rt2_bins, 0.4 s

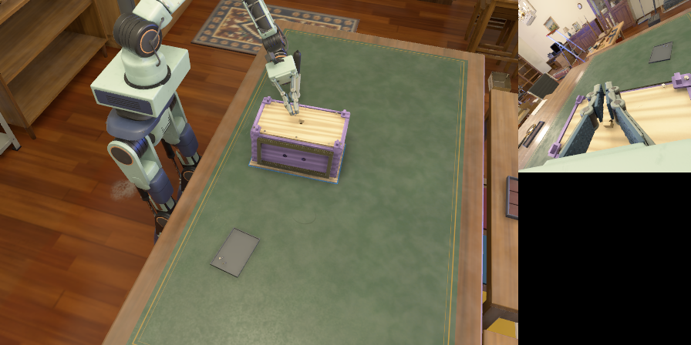R 497 82 990, 49 -83 -26, -86 -41 -31, 6. Base. Camera 738 -1001 2000, -20 60 -77, 95 31 -1

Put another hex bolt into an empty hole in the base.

0 133 188 114 87 157 199 255 128 128 128
